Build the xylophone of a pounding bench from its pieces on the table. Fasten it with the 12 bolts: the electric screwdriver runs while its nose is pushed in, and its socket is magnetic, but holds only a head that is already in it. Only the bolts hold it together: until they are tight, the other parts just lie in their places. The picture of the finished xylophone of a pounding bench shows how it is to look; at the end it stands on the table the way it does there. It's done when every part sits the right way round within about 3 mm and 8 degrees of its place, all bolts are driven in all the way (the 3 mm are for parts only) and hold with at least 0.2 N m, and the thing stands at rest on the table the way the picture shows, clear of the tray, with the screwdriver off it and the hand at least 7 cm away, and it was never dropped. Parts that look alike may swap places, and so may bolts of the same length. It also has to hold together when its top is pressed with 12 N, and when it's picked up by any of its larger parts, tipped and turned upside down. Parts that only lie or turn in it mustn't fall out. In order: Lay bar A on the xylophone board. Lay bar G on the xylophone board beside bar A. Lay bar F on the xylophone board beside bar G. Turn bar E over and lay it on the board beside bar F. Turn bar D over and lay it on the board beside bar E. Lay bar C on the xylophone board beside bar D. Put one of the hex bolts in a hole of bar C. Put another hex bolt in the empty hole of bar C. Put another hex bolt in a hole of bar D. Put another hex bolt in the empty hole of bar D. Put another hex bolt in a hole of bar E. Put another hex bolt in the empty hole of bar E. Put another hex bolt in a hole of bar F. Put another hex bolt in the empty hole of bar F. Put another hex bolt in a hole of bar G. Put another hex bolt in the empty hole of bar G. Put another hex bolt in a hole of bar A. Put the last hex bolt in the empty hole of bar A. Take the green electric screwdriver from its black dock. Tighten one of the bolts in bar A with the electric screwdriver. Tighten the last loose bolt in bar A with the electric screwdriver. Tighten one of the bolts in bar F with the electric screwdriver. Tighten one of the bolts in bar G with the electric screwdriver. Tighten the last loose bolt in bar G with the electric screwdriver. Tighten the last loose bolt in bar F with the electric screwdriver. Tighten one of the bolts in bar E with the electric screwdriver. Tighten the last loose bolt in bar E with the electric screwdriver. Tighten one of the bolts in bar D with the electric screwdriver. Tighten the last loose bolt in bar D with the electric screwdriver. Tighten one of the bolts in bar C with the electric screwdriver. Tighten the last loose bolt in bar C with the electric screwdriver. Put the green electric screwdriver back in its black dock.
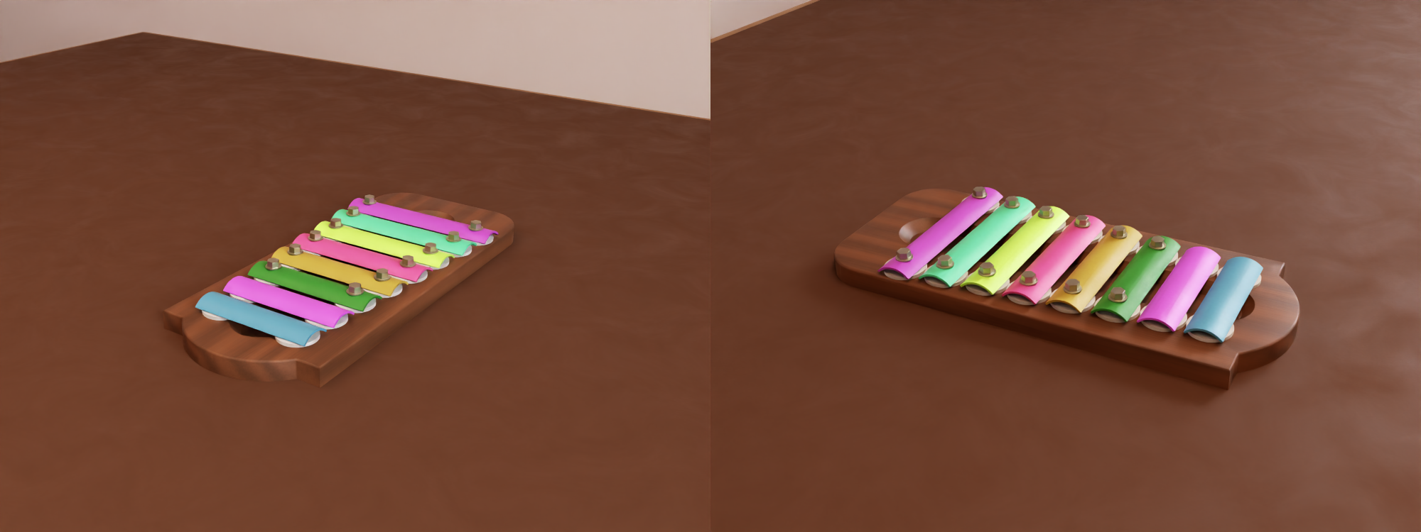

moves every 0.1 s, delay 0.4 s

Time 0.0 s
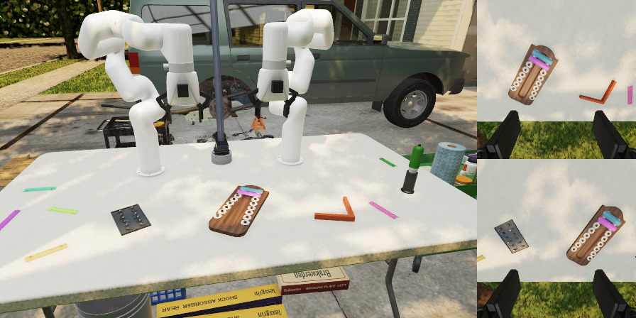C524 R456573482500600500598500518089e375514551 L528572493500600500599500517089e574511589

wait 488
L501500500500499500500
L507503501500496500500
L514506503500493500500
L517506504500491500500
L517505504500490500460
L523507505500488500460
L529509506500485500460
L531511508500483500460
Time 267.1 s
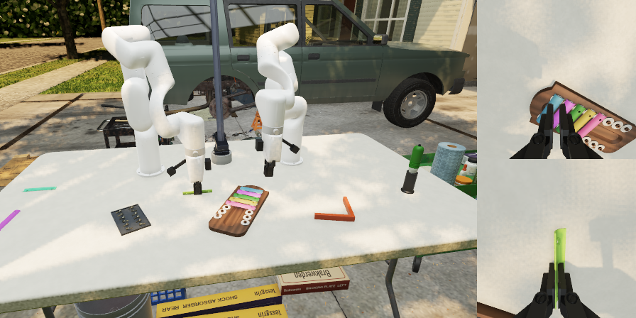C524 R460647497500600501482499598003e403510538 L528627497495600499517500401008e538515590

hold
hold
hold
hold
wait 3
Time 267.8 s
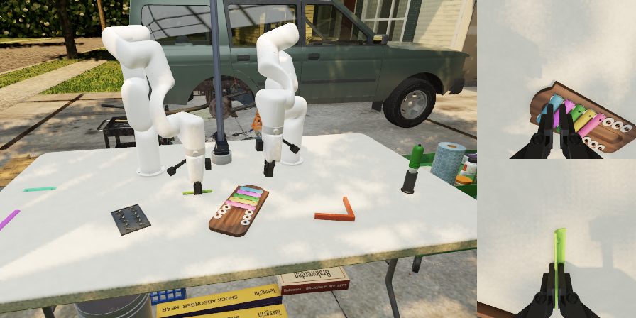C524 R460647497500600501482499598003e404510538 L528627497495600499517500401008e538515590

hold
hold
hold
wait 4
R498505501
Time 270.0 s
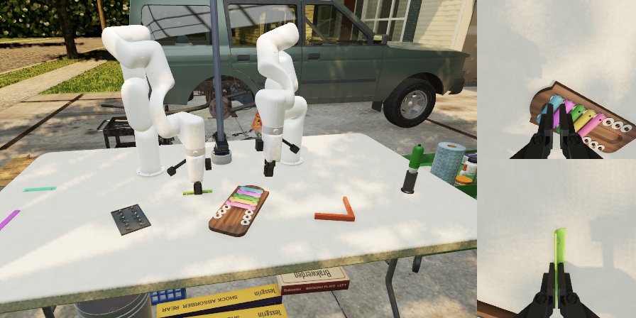C524 R460647497500600501482500598003e403510538 L528627497495600499517500401008e538515590

hold
hold
hold
hold
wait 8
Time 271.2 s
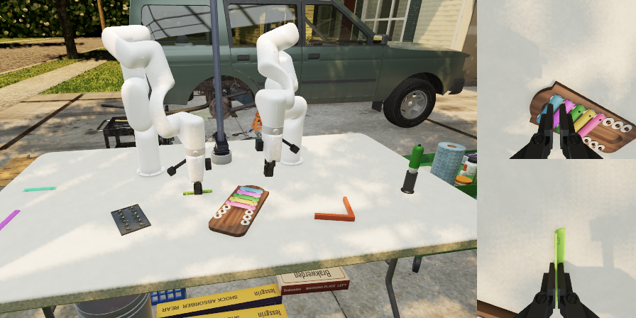C524 R460646497501600500482500598003e403510538 L528627497495600499517500401008e538515590

hold
hold
hold
hold
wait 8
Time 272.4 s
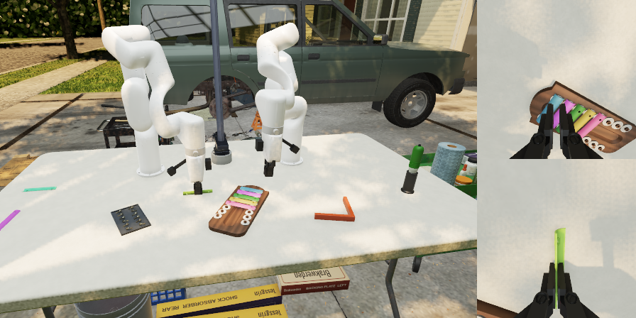C524 R460646496501600500482500598002e403510538 L528627497495600499517500401008e538515590

hold
hold
hold
hold
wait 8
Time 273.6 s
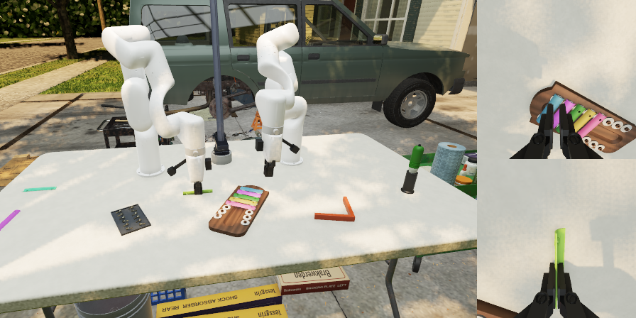C524 R460646496501600500482500598002e403510538 L528627497495600499517500401008e538515590

hold
hold
hold
hold
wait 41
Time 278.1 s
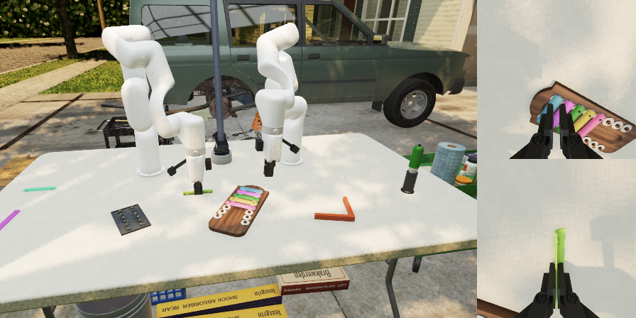C524 R460646496501600500482500598002e403510538 L528627497495600499517500401008e538515590

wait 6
R497502503 L504500500
R496495502e490500501 L509499501500499500500
R499484500 L515498503500498500500
R506471496 L518498503
R515468491499499500500 L524499503501498500500
R527472486498498499500 L531498504501497500500
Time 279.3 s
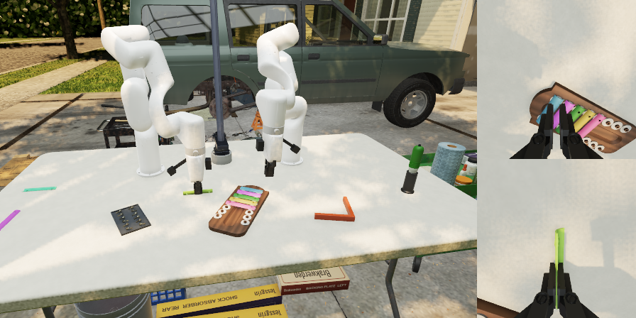C524 R460646497501600500482500598002e403510538 L529627497495600499517500401008e538515590

R539480482498497499500 L536498504500497500500
R545490480497496499500 L536497503500497500500
R548495480495496498500 L537498503500497500500
R548497482494496497500 L538499503500497499500
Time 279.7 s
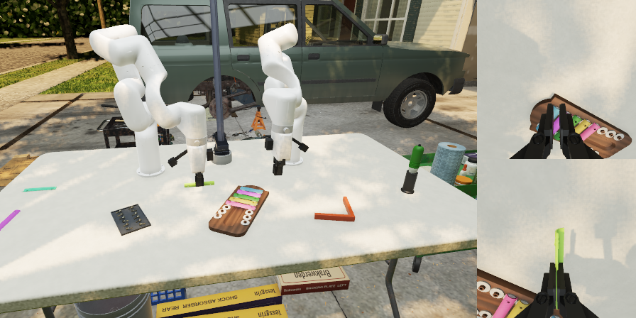C524 R464635494501600499482502598002e392511539 L539626498495600500520501402008e537516592

R550499484493496496500e547509511 L539499503500496499500
R549500485492496496500 L537500504500496500500
R551500487490496496500 L537500503501497500500
R552499490489497495500e534514508 L537500502501497499500e502497485
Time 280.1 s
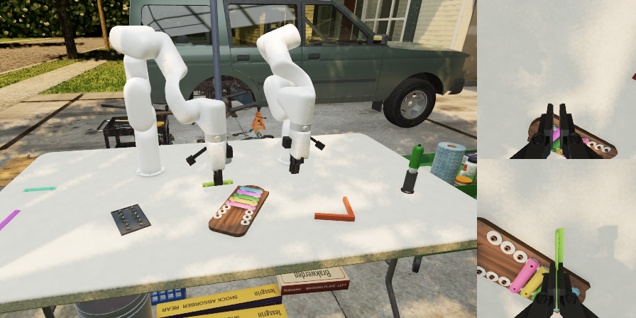C524 R483631485503600493476507597002e409510540 L555625499495600499524500403008e537516593

R552500493488497495500 L538499503500497499500
R552501495487496495500 L539500506500497500500
R552503499486496494500 L539501506500496500500
R550504499485497494500e532525518 L538501506500496499500
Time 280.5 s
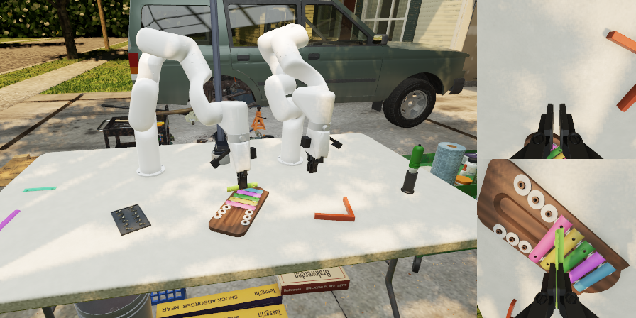C524 R506630479509598481471520594002e429515545 L572625500495600499530501405008e538515589

R550506501483497494500 L539501507500497499500
R548505504483497493500 L537501506500497499500
R548505505482497493500 L537502505500497499500
R548505503482497494500 L534503503500497500500
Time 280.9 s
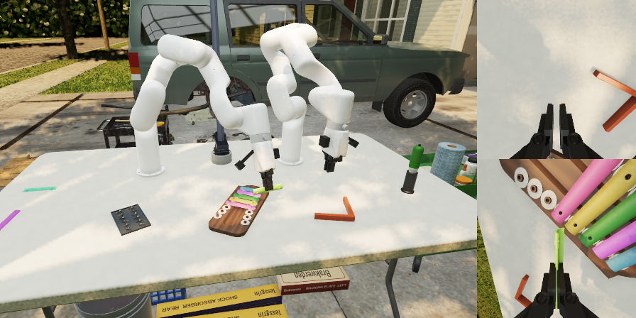C524 R529631477517592464469540586002e444524550 L589625503495600499535501406008e541513583

R543513505485497495500e524548524 L530502502500497500500
R533521505488498495500 L524501502500498499500
R519521502492499497500 L518501501500499499500
R509517502 L515501501
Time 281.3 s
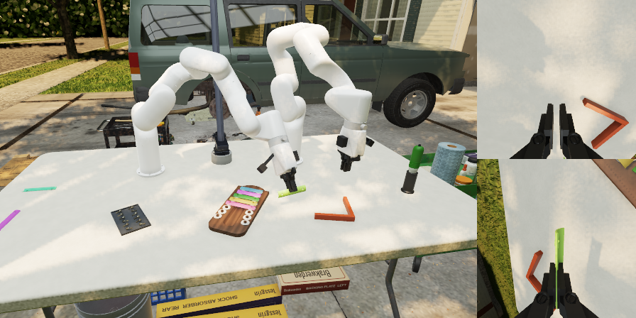C524 R550634478526578443470563572002e458539562 L606626505495600499539501408008e548511577

R502509499499500499500 L509501500500499500500
R499504498 L504500500
hold
hold
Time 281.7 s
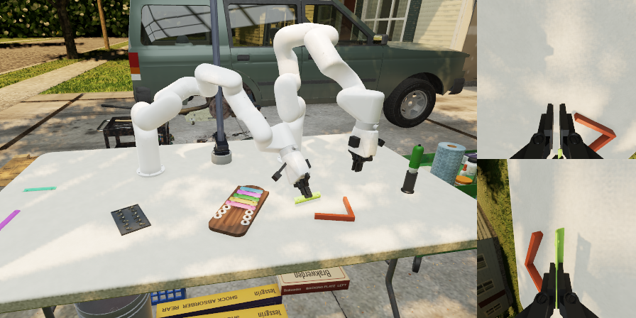C524 R563642480531567433471574561002e466558570 L616626506495600498541501409008e555510573

L500500500
hold
hold
hold
hold
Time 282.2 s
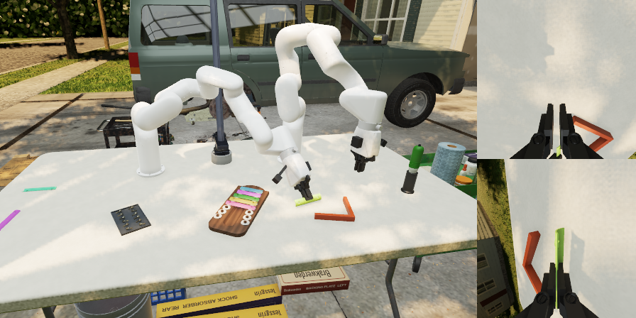C524 R563644480532567433471574561002e467561570 L617626506495600498542501409008e557510572

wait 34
R500501500
R501503499
R501504499
R501503499500500500514
R501501499500500500503
hold
R500500500e500496496
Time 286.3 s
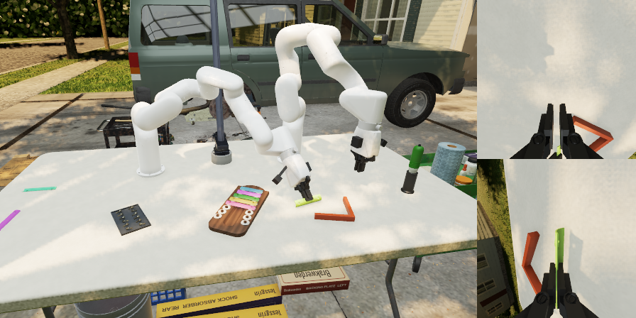C524 R563644479531567433471574561002e467561570 L617626506495600498542501409008e557510572

hold
Re500494495
R499501503
R498499503
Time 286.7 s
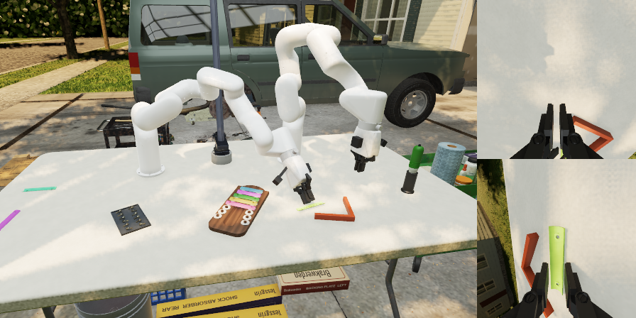C524 R563645479531567433471574561018e468562569 L617626506495600498542501409008e557510572

R498501506506500503500
R498499503512500506500e497478477
R498496500516500507500
R499500505518500508500
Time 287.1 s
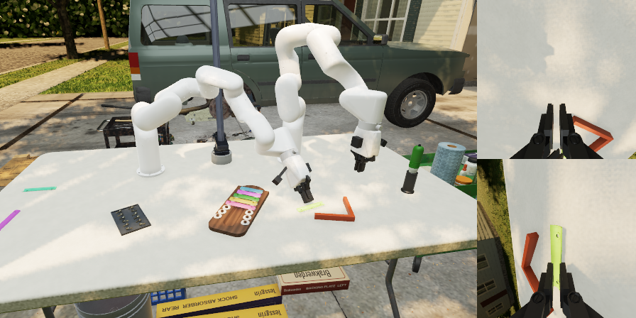C524 R563645480531567433471574561008e468560568 L617626506495600498542501409008e557510572

R500498503517500508500
R499498502517500508500
R499498501517500508500
R499498501517500508536
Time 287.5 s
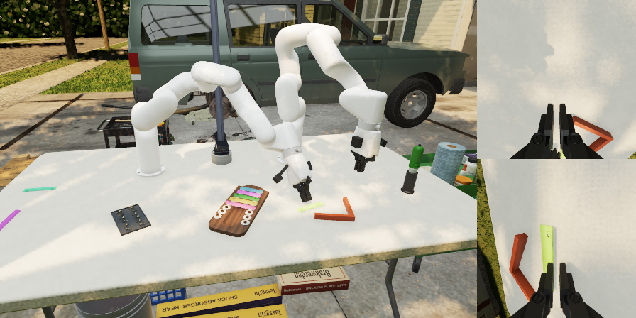C524 R562645481525581446466559573008e466552559 L617626506495600498542500409008e557510572

R499500500517500508500e504510477
R500501498517500508500
R500502499517500508500e508524476
R500501498516500507500
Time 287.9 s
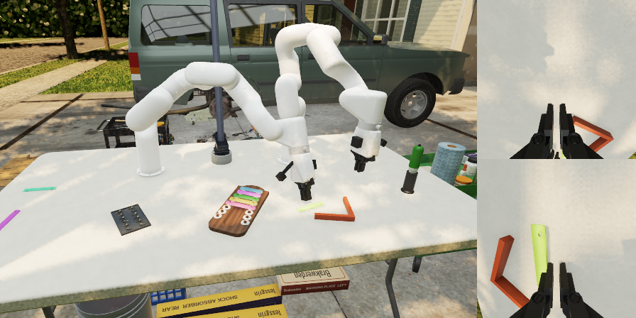C524 R562644482515594468460535585008e465548545 L617626506495600498542501409008e557510572

R500501500512500505500
hold
hold
hold
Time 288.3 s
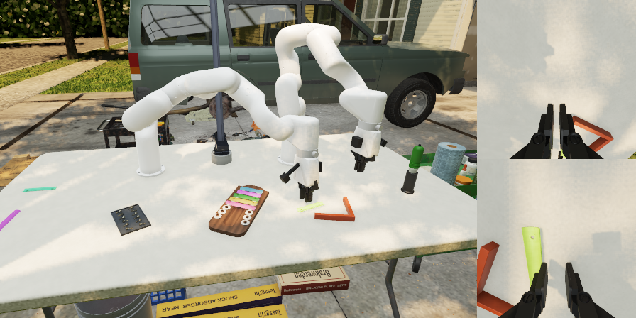C524 R562644482504600493458508590028e467554535 L617626506495600498542500409008e557510572

hold
hold
hold
hold
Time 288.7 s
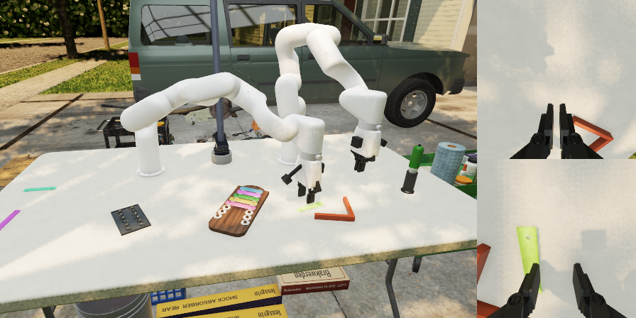C524 R562645482501600500458500591044e468560530 L617626506495600498542501409008e557510572

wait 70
R500500498500500500490
R502500495e503509500
R504500490
R507500488
R508499483
R508502487500499501500
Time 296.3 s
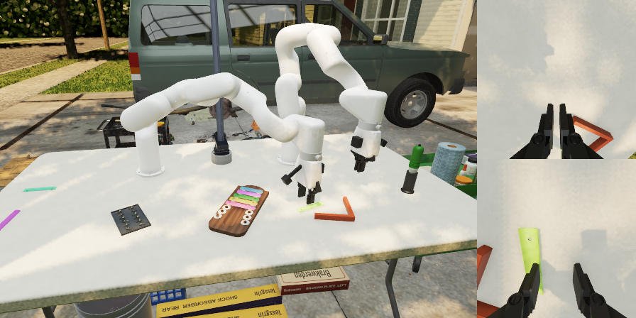C524 R562645481501600500458500591044e468560530 L617626506495600498542501409008e557510572

R505502492e496548475
R501501496500500500500
Re498507495
Re499504498
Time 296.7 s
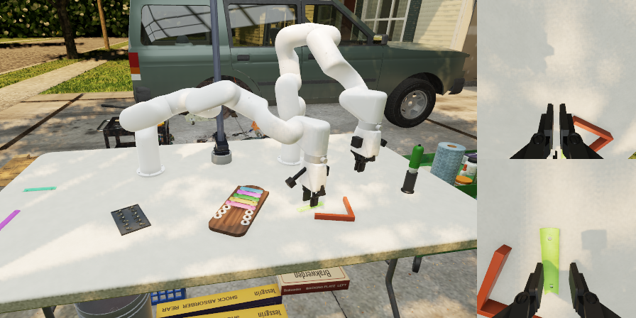C524 R564644475500600500458500591034e469570524 L617626506495600498542501409008e557510572

R499502500e499504498
hold
hold
hold
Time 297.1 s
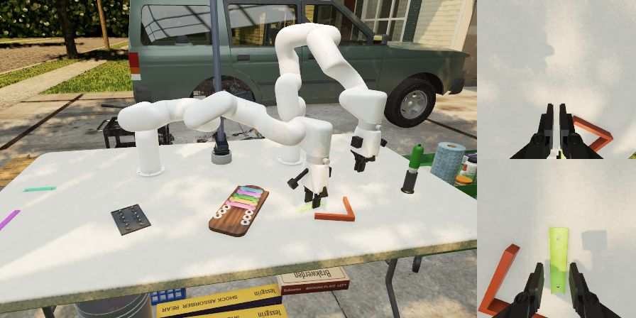C524 R565644474500600500457501590034e468582518 L617626506495600498542501409008e557510572

hold
R500502500
R500505500
R500506500e499508499
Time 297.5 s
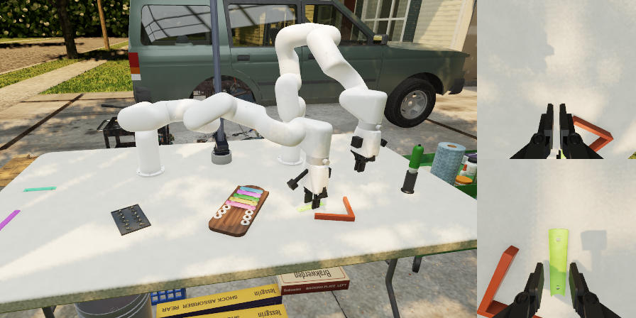C524 R565645474500600500457500590034e468583518 L617626506495600498542501409008e557510572

R500505499
R500504499e500507499
R501502500
R500502500e500503501
hold
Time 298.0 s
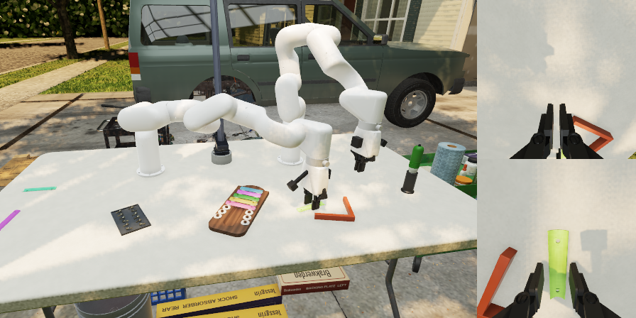C524 R565646474500600500457500590034e468585517 L617626506495600498542501409008e557510572

hold
R500500500501500500466
Re501500502
Re500503501
